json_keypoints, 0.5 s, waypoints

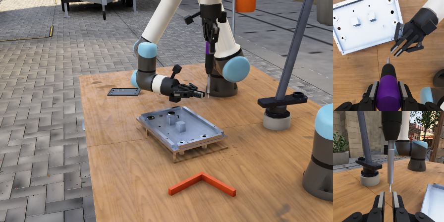R 269 -133 874, -71 70 -7, 70 71 3, 12. L 233 -97 1066, 0 0 -100, -5 -100 0, 31. Camera 708 1236 1393, -21 -90 -38, -97 24 -4
{"right": {"points": [354.2, -217.2, 882.9, 258.2, -144.0, 873.6, 280.8, -121.3, 874.5]}, "left": {"points": [232.7, -97.1, 1186.2, 231.4, -123.0, 1066.3, 234.0, -71.9, 1066.1]}}

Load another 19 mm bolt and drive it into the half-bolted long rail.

{"right": {"points": [400.6, -292.2, 901.2, 311.1, -222.6, 859.1, 328.1, -201.1, 868.5]}, "left": {"points": [238.7, -69.4, 1188.7, 239.7, -79.7, 1068.8, 237.7, -59.8, 1068.7]}}
